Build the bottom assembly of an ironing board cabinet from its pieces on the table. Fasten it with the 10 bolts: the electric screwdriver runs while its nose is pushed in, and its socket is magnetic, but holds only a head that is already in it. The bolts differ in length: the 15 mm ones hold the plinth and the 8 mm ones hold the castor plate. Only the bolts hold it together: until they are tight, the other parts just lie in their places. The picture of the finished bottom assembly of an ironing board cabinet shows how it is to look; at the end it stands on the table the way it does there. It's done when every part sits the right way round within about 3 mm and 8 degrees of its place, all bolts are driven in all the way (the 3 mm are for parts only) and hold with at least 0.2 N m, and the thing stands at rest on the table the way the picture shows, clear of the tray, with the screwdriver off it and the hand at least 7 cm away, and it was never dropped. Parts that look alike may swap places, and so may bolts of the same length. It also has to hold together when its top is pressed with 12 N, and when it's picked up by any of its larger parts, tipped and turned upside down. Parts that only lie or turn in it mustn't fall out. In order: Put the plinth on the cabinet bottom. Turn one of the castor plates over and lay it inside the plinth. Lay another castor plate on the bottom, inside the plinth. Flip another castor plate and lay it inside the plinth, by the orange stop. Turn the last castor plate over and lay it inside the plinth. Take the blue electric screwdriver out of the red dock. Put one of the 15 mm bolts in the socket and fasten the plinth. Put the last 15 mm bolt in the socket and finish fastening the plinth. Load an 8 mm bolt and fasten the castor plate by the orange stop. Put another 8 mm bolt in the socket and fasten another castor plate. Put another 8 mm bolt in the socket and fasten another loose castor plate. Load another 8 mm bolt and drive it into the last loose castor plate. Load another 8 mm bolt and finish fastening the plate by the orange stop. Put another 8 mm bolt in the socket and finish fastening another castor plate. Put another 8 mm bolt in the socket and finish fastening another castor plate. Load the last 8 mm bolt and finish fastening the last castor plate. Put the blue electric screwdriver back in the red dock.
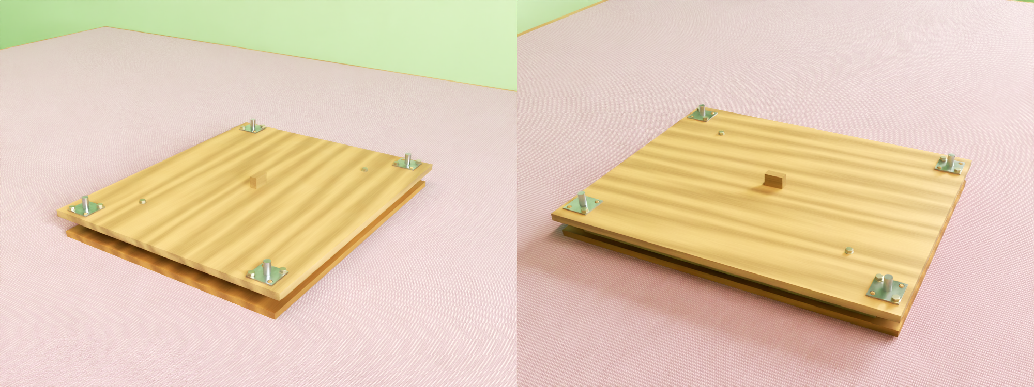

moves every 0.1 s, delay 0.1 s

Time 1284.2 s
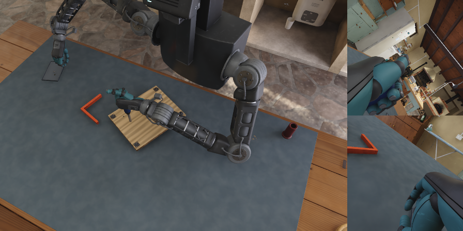C557 R343779516506599486482488402003t517534606i518560608m506544574r490540566e406675542 L440711422449490586586503551000t555400578i522467564m505468567r489470565e565757376

R458517498501499504500 L503491474496489500500
R463513499502500505500 L502494483497492500500
R472509500503501505500 L501496492498496500500
R481506500502501504500
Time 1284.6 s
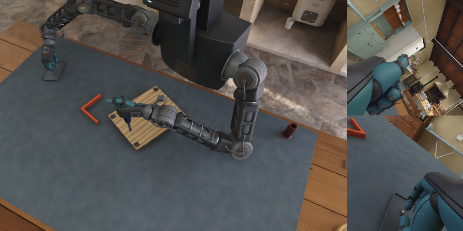C557 R325786515502599487485487402003t517534606i518560608m506544574r490540566e398695532 L440707409436494577577506564000t555400578i522467564m505468567r489470565e567760381

R490503500
hold
hold
R500500501
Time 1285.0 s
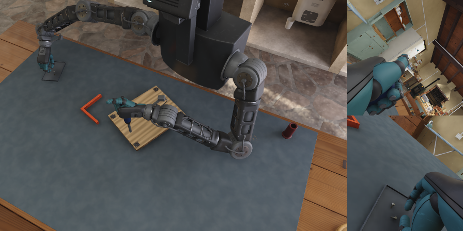C557 R320788514499599489485489402003t517534606i518560608m506544574r490540566e397701528 L440707409435494576576506565000t555400578i522467564m505468567r489470565e567760381

hold
hold
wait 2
Le501496492
Le503488478
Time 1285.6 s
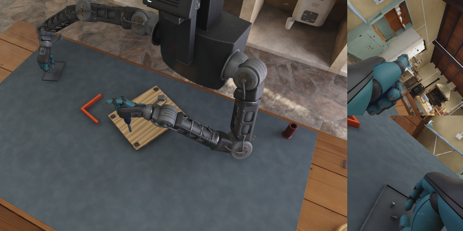C557 R320788515499599489485489402003t517534606i518560608m506544574r490540566e397700528 L440707409436494576576506565000t555400578i522467564m505468567r489470565e567760381

Le505481467
Le504477464
Le503477467
Le502477470
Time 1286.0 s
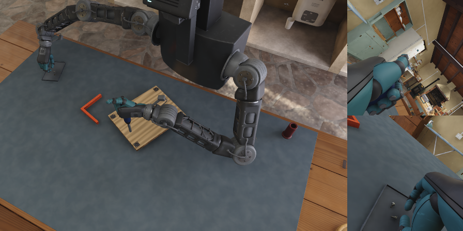C557 R320788515499599489485489402003t517534606i518560608m506544574r490540566e397700528 L440707409435494576576506565000t555400578i522467564m505468567r489470565e568754370

Le501477473
Le500477475
Le500477477
Le499476479
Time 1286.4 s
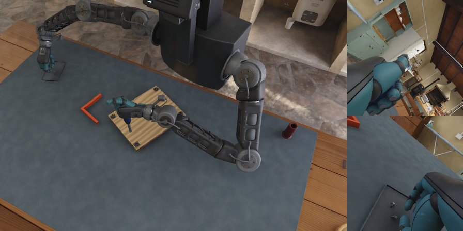C557 R320788515499599489485489402003t517534606i518560608m506544574r490540566e397700529 L440707409435494576576506565000t555400578i522467564m505468567r489470565e569745360

Le499476480
Le498475480
Le498479484
hold
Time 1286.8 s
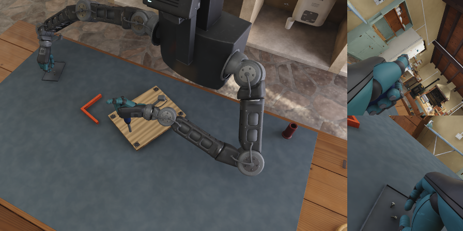C557 R320788515499599489485489402003t517534606i518560608m506544574r490540566e397700528 L440707409435494576576506565000t555400578i522467564m505468567r489470565e569736352

hold
hold
hold
hold
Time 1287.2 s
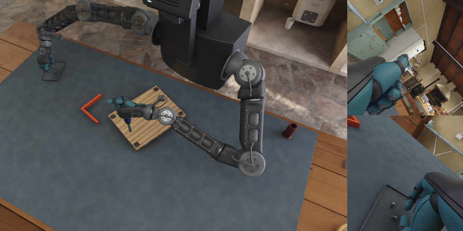C557 R320788515499599489485489402003t517534606i518560608m506544574r490540566e397700528 L440707409435494576576506565000t555400578i522467564m505468567r489470565e569734350

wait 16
R501502500502502500500
R505505500504505499500
R507507500505506499500
R507508500505505500500
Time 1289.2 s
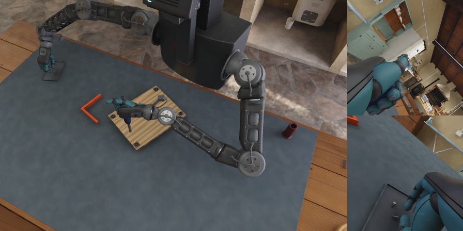C557 R321789515499600491481491402003t517534606i518560608m506544574r490540566e397698530 L440707409435494576576506565000t555400578i522467564m505468567r489470565e568734350

R505508500503503500500
R502507500
R500505500
hold
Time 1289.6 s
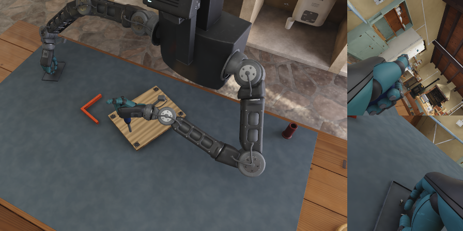C557 R323792515499600496476496403003t517534606i518560608m506544574r490540566e398695532 L440707409435494576576506565000t555400578i522467564m505468567r489470565e568734350

R500501500
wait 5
R500501500
hold
R500501500
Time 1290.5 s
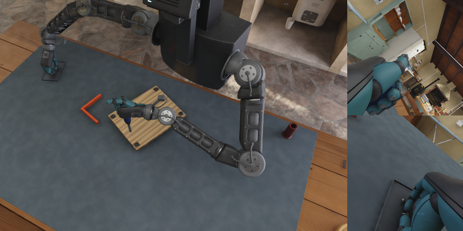C557 R323793515499600496476496403003t517534606i518560608m506544574r490540566e398695532 L440707409435494576576506565000t555400578i522467564m505468567r489470565e568734350

R500501500
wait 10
Rt501499500
hold
R500501500t500504500i500495500
hold
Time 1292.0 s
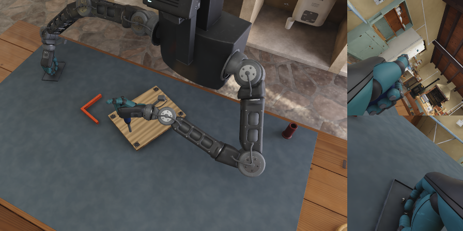C557 R323794515499600496476496403003t518534606i518560608m506544574r490540566e398696532 L440707409435494576576506565000t555400578i522467564m505468567r489470565e568734350

Ri500495500
Rt500502500i501495500
Ri501495500
Rt500502500
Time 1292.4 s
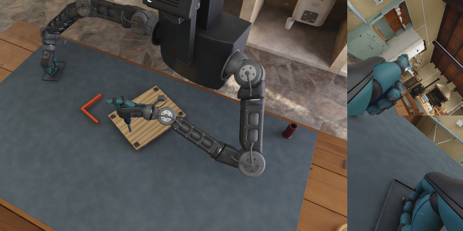C557 R323794515499600496476496403000t518538606i519554608m506544574r490540566e398696532 L440707409435494576576506565000t555400578i522467564m505468567r489470565e568734350

Rt500500499i500498499r500500499
Rt500501499i500498499m500500497r500500497
R500501500t500502499i500497499
Rm500500497r500500497
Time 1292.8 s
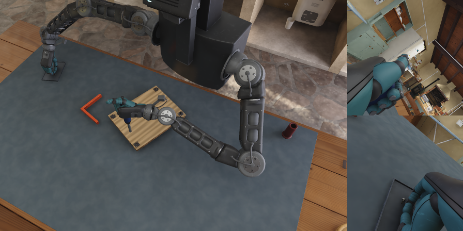C557 R323794515499600496476496403000t518538606i519552607m507544573r490540565e398696532 L440707409435494576576506565000t555400578i522467564m505468567r489470565e568734350

Rm500500497r500500497
Rm500500497
Rm500500497r500501498
hold
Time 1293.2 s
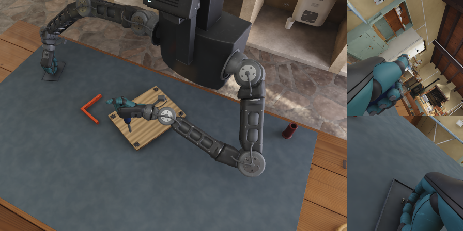C557 R323794515499600496477496403000t518538606i519551608m507544569r490540561e398696532 L440707409435494576576506565000t555400578i522467564m505468567r489470565e569734350

Rr500501499
R500500500
hold
hold
hold
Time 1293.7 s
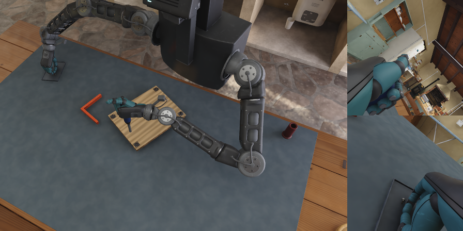C557 R323794515499600496477496403000t518538606i519551608m507544567r490541560e398696532 L440707409435494576576506565000t555400578i522467564m505468567r489470565e568734350

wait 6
R500500500
R500497500
R500494499
R500491499500501500500
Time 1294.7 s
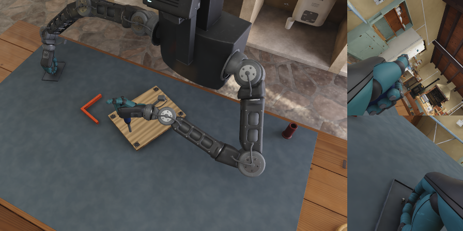C557 R323793515499600496477496403000t518538606i519551608m507544567r490541560e398695532 L440707409435494576576506565000t555400578i522467564m505468567r489470565e568734350

R500489500
R500487500
R500489500
hold
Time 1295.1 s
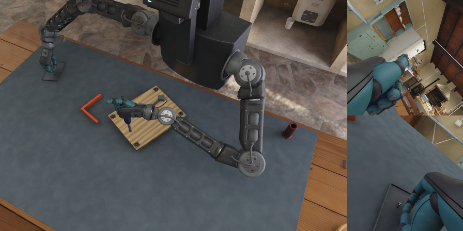C557 R324789515499600496476496403000t518538606i519551608m507544567r490541560e399691534 L440707409435494576576506565000t555400578i522467564m505468567r489470565e568734350

hold
hold
hold
hold
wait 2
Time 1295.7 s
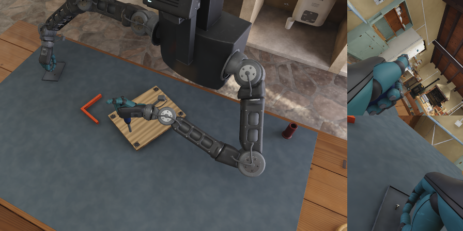C557 R324788515499600496476496403000t518538606i519551608m507544567r490541560e399690534 L440707409435494576576506565000t555400578i522467564m505468567r489470565e568734350

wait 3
Ri500498498
hold
hold
Ri501497498
hold
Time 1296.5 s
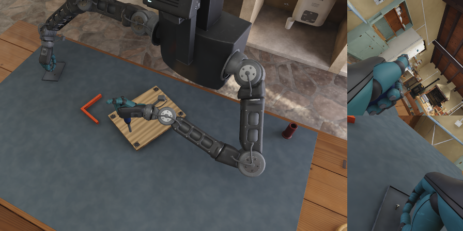C557 R324788515499600496476496403000t518538606i519551608m507544567r490541560e399690534 L440707409435494576576506565000t555400578i522467564m505468567r489470565e568734350

hold
hold
hold
hold
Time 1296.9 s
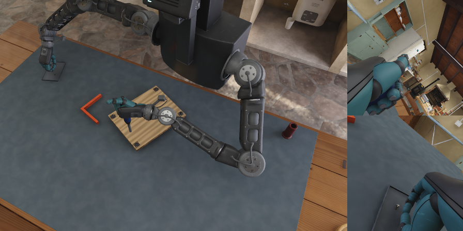C557 R324788515499600496476496403000t518538606i520551608m507544567r490541560e399690534 L440707409435494576576506565000t555400578i522467564m505468567r489470565e568734350

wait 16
R503500495499497500500
R509499488497492499500
R516499480494488498500
R520500474493485498500
R522501471492483498500
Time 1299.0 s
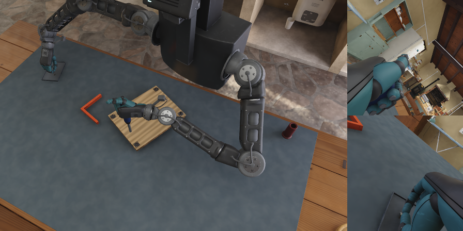C557 R327787510501600492485492401000t518538606i520551608m507544567r490541560e399691534 L440707409435494576576506565000t555400578i522467564m505468567r489470565e568734350

R523500470491482498500
R524498471491482499500
R525498471491483499500
R525498471491483499500
